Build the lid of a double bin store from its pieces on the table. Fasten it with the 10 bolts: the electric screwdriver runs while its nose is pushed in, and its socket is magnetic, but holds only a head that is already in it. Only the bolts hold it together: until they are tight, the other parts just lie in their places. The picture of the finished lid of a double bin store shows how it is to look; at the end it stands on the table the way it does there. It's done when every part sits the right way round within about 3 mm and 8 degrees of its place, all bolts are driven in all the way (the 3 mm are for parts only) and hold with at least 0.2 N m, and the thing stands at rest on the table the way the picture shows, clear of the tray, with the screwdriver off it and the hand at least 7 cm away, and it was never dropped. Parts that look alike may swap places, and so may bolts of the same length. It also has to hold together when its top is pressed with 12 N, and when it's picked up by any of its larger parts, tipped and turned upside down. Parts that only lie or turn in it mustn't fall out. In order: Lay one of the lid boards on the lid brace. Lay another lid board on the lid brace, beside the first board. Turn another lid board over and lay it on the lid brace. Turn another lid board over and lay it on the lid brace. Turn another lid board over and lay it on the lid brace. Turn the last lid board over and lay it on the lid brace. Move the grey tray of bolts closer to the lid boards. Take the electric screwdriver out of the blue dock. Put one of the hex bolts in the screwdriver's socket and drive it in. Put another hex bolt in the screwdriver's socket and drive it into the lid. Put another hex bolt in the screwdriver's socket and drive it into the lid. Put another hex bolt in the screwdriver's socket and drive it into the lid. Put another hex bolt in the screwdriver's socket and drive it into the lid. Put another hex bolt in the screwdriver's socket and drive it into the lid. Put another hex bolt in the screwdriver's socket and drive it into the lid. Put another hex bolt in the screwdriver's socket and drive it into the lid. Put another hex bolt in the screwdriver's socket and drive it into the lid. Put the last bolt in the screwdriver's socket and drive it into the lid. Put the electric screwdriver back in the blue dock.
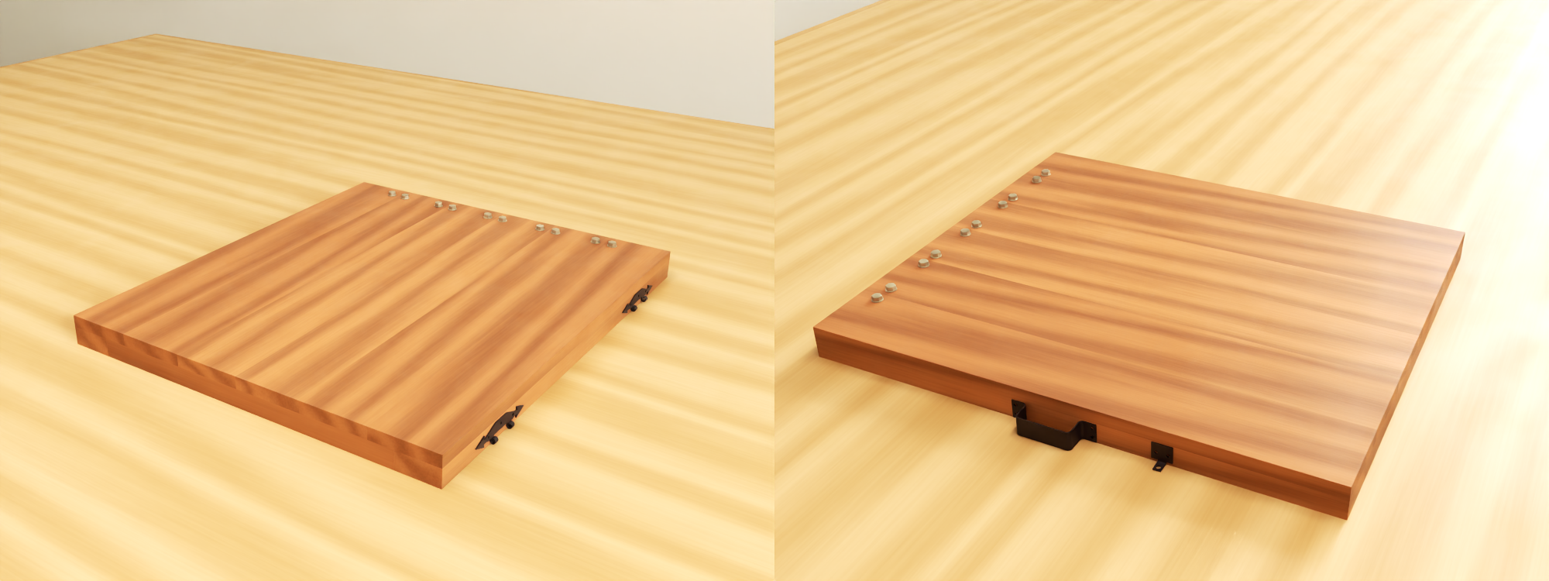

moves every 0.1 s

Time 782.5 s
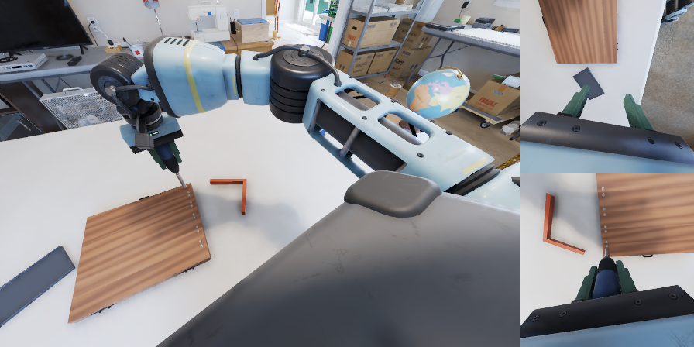C550 R439585334500600500418500443032e516530327 L395567247488598517515519403062e373539171 E465550

hold
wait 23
R500495500
R500486500
R504475502
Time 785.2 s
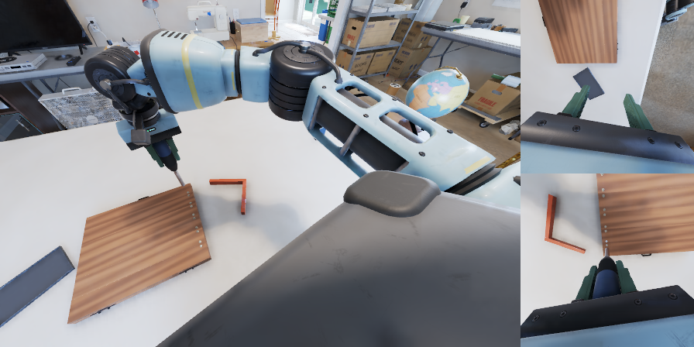C550 R439582334500600500418500443032e516529327 L395567247488598517515519403062e373539171 E465550

R513467506500501500500
R523469513500503500500
R534480520500506500500
R542490525500508500500
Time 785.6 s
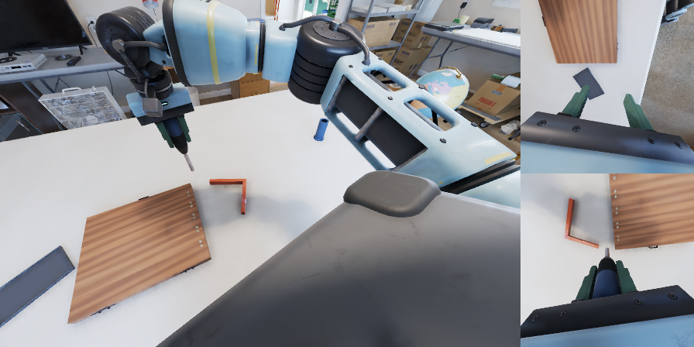C550 R451571341500600501414500449032e525523331 L395567247488598517515519403062e373539171 E465550

R544495528500510500500
R543498528499511500500e540497512
R544499528499512499500
R545498527500513499500
